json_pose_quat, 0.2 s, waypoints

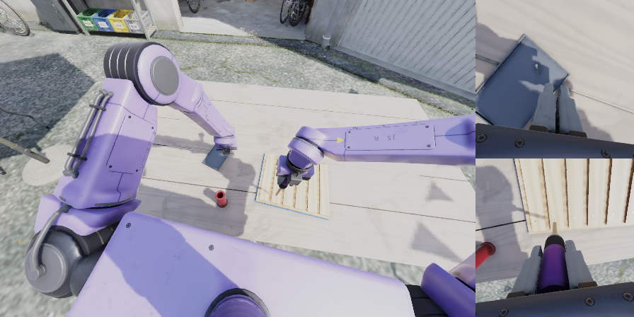R 356 -99 960, 0 0 -100, 7 -100 0, 30. L 530 163 810, 30 8 -95, 26 -97 0, 8. Base. Camera 116 14 1468, 49 11 -86, 22 -97 0
{"right": {"position": [0.356, -0.099, 0.960], "rotation": [0.001, 0.999, 0.035, 0.000], "gripper": 0.030}, "left": {"position": [0.530, 0.163, 0.810], "rotation": [0.019, -0.979, -0.130, -0.158], "gripper": 0.008}, "base": [0.000, 0.000, 0.000]}

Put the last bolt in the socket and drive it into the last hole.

{"right": {"position": [0.356, -0.098, 0.961], "rotation": [0.001, 0.999, 0.035, -0.001], "gripper": 0.021}, "left": {"position": [0.536, 0.179, 0.807], "rotation": [0.014, -0.970, -0.235, -0.066], "gripper": 0.009}}
